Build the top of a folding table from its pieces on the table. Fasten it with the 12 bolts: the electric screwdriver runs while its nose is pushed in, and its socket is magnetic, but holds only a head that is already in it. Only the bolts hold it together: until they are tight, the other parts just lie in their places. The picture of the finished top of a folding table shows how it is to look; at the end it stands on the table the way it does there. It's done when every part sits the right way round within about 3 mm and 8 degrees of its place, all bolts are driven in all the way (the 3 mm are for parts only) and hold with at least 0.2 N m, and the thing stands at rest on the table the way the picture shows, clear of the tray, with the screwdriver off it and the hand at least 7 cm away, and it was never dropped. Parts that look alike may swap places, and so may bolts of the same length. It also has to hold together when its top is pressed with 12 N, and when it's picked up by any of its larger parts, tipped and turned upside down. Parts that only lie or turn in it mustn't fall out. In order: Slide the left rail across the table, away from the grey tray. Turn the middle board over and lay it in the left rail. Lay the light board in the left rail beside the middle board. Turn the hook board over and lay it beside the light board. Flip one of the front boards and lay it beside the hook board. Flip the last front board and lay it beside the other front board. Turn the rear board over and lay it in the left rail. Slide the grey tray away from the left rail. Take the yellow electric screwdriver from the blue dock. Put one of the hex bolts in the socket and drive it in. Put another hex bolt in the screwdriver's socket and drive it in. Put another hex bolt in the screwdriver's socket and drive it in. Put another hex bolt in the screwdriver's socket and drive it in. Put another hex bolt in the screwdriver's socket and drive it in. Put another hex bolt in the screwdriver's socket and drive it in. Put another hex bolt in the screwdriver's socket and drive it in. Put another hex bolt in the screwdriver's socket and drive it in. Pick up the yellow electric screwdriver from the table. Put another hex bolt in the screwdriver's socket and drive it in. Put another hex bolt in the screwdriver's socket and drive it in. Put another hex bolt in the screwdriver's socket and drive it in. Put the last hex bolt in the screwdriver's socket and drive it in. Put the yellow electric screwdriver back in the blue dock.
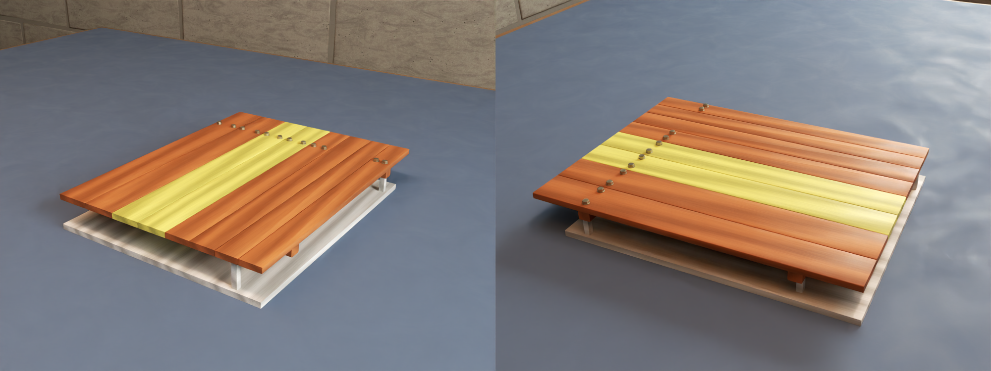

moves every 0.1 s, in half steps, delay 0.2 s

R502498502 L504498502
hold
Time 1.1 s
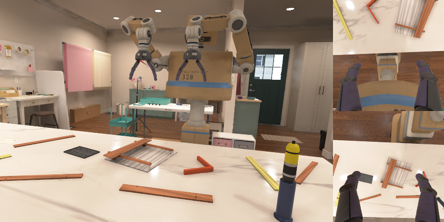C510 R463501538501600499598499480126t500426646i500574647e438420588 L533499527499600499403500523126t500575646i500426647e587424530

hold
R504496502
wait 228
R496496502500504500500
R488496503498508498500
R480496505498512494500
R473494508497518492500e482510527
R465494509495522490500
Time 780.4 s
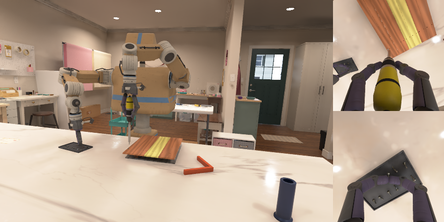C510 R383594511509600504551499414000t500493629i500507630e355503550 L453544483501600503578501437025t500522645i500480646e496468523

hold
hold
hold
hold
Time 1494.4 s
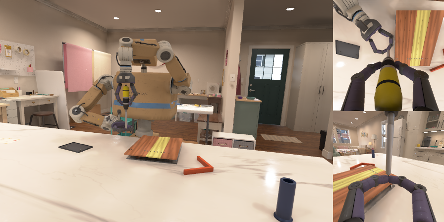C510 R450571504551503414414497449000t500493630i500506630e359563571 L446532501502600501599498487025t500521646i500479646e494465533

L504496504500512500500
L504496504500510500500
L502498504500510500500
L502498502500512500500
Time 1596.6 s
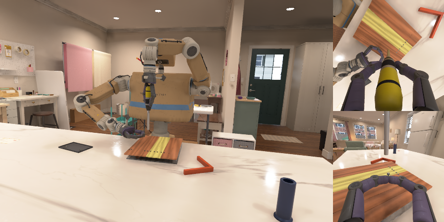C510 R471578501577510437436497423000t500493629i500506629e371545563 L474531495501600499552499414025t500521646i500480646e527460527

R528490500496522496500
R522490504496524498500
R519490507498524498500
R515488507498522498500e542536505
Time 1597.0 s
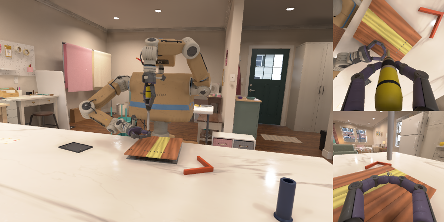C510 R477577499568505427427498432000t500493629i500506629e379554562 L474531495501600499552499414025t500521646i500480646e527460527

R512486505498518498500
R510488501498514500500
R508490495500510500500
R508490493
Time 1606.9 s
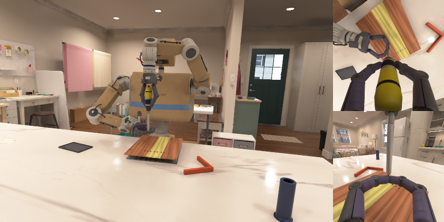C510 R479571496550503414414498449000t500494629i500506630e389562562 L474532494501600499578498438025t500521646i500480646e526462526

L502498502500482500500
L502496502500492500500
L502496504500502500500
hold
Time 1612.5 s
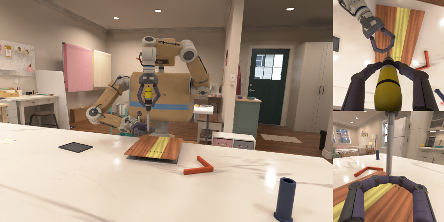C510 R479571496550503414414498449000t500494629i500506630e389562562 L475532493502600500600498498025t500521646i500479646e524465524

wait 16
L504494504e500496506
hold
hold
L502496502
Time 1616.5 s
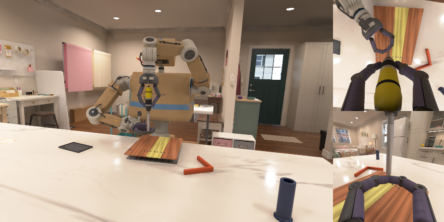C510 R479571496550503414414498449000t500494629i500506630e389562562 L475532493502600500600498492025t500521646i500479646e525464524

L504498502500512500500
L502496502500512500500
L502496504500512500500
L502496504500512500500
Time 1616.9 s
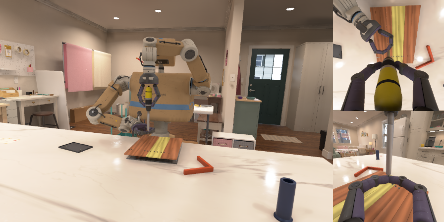C510 R479571496550503414414498449000t500494629i500506630e389562562 L475532493502600500598498482025t500521646i500479646e525464525

L504498502500512500500
L504498502500510500500
L504496502500510500500
L502496504500512500500
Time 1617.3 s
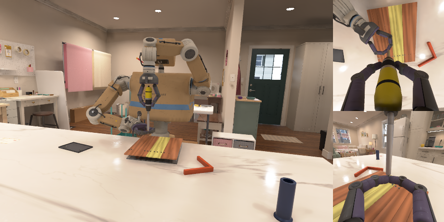C510 R479571496550503414414498449000t500494629i500506630e389562562 L475532494502600500597498474025t500521646i500479646e525463525

L502498504500512500500
L502498504500512500500
L504496502500512502500
L504496502500512502500
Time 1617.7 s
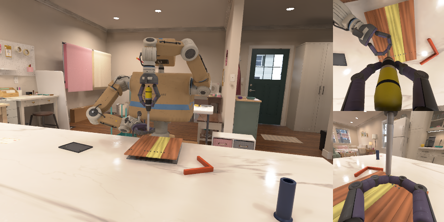C510 R479571496550503414414498449000t500494629i500506630e389562562 L475532494502600500594498466025t500521646i500479646e525463525

L502498502500512500500
L502498504500512500500
L502496504500512500500
L504496502500512500500
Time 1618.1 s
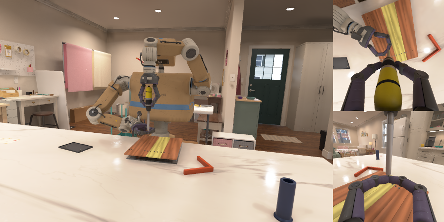C510 R479571496550503414414498449000t500494629i500506630e389562562 L475532494501600500590499457025t500521646i500480646e526462525

L502496502500512500500
L502498502500512500500
L502498504500510500500
L504496504498512500500
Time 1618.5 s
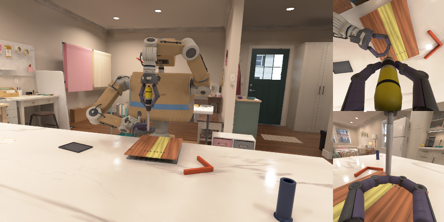C510 R479571496550503414414498449000t500494629i500506630e389562562 L474532494501600500586499449025t500521646i500479646e526462526

L504496502498512500500
L502498502500512500500
L502498502500512500500
L502496502500512500500
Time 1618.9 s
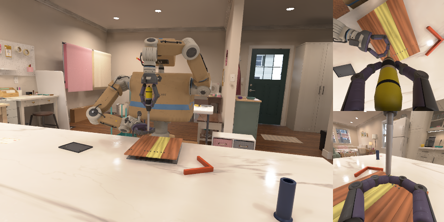C510 R479571496550503414414498449000t500494629i500506630e389562562 L475532495502600499582498443025t500521646i500479646e527462526

L504496502500510502500
L504496504500510502500
L504498504500512500500
L502498502500512500500
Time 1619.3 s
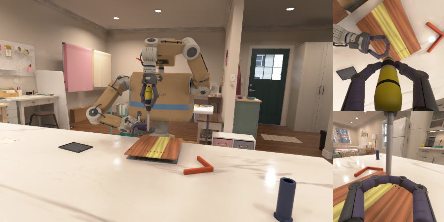C510 R479571496550503414414498449000t500494629i500506630e389562562 L474532495501600499576499435025t500521646i500480646e527461526

L502496502500512500500
L502496502500512500500
L502496504500512500500
L502496504500512500500
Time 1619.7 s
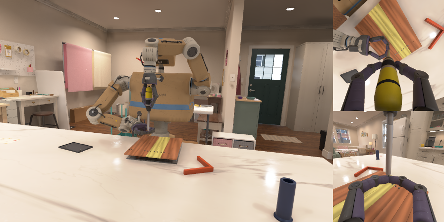C510 R479571496550503414414498449000t500494629i500506630e389562562 L474532495501600499570499429025t500521646i500479646e527461526

L502496502500512500500
L502498502500512500500
L504498502500512500500
L504496502500512500500
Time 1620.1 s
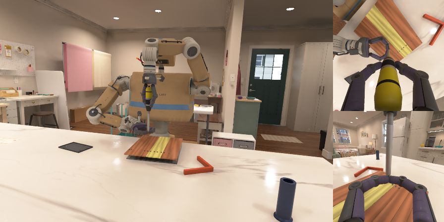C510 R479571496550503414414498449000t500494629i500506630e389562562 L474532496501600499564499423025t500521646i500479646e527460527

L502496502500510500500
L502498502500510500500
L502498504500512502500
L502496504498512502500
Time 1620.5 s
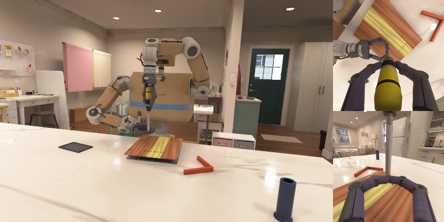C510 R479571496550503414414498449000t500494629i500506630e389562562 L474532496501600499557499418025t500521646i500479646e527460527

L504496502498512500500
L504496502500512500500
L502496502500512500500
L502498502500512500500
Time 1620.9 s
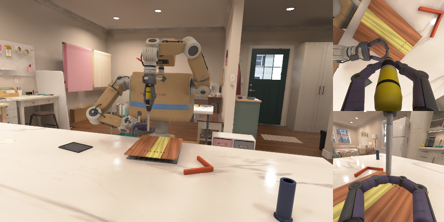C510 R479571496550503414414498449000t500494629i500506630e389562562 L475532496501600499549498413025t500521646i500479646e528460527

L502498504500512500500
L502496502500510500500
L502496502500504500500
L502496502500496500500
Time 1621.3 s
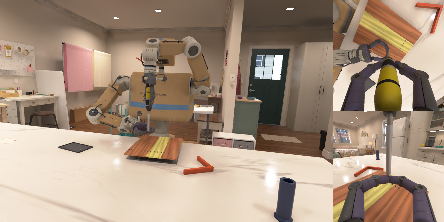C510 R479571496550503414414498449000t500494629i500506630e389562562 L475532496501600499541499409025t500521646i500479646e528459527

hold
hold
hold
hold
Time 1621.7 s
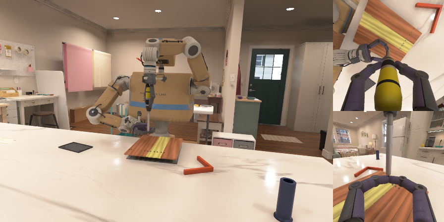C510 R479571496550503414414498449000t500494629i500506630e389562562 L475532496501600499542499409025t500521646i500479646e528459527

Le483546463
hold
R500500500
hold
R502496504
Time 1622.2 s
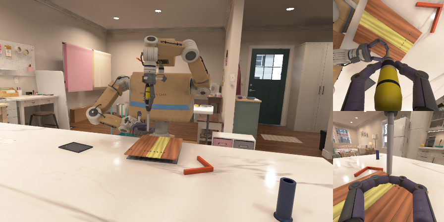C510 R479571495550503414414498450000t500494629i500506630e389562562 L474532496500600499542499409025t500521646i500479646e527465523

hold
hold
hold
hold
hold
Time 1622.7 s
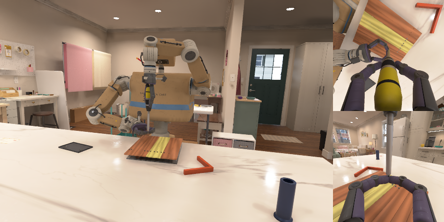C510 R479571496550503414414498449000t500494629i500506630e389562562 L475532496501600499542499409025t500521646i500479646e526465523

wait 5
L502496504
L502494504e500496506
hold
hold
hold
hold
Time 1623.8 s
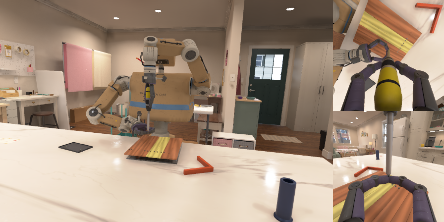C510 R479571496550503414414498449000t500494629i500506630e389562562 L474532496501600499542499409025t500521646i500479646e526464524

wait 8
R502500502
R502504502
R502506502 L504496502
R502508502
R500510504
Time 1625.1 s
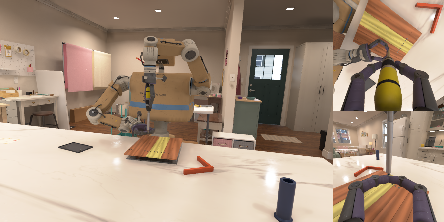C510 R479572496550503414414498449000t500494629i500506630e389563562 L474532496501600499542499409025t500521646i500479646e526464524

R498510506 L502496504
R497510510
R493506515
R495502512
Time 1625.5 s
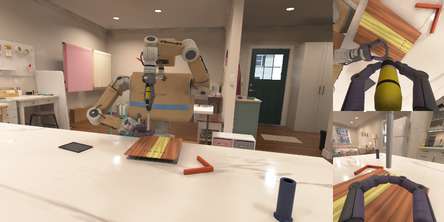C510 R479574496551503414414498449000t500494629i500506630e389563563 L475532496501600499542499409025t500521646i500479646e526464524

R499500508
R500498504
hold
Ri500495497
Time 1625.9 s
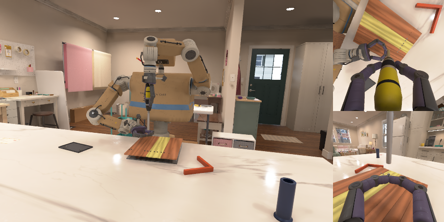C510 R478576498551503414414498449000t500494629i500506630e388564565 L475531496501600499542499409025t500521646i500479646e526464524

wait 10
L502496502500498500500
R504496502 L502496502500492500500e496498506
R508494501 L502496500502486500500
R512490499e509496487 L504494500502486500500
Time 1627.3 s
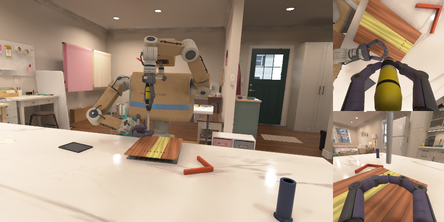C510 R478576498550503414414498449000t500494630i500506630e388564565 L474531496501600499542499409025t500521646i500479646e526464524

R514490499 L504496502500488500500e496498504
R514490499 L504496502
R514490499
R512490499
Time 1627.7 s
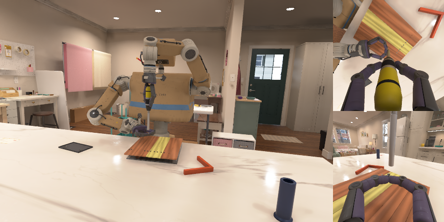C510 R480574498550503414414498449000t500494630i500506630e390564564 L475531495501600500551499414025t500521646i500479646e525463525

R508492499
hold
hold
hold
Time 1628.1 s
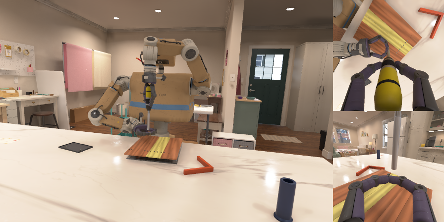C510 R482573497550503414414497449000t500494630i500506630e391564563 L475531495501600500551499414025t500521646i500479646e526463525

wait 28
R500496502
R498494500
R496492498
R494490496
R494488496
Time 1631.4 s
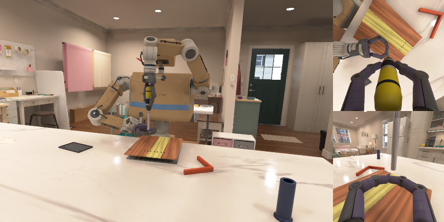C510 R481572497550503414414498449000t500494630i500506630e391564563 L475531495501600500551499414025t500521646i500479646e526463525

R496490496
R498492498
hold
hold
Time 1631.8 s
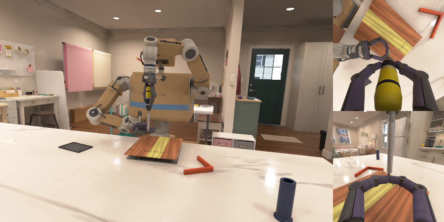C510 R480571496550503414414497450000t500494630i500506630e389563562 L475531495501600500551499414025t500521646i500479646e526463525

R502496502
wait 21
L502500504
hold
L504500502
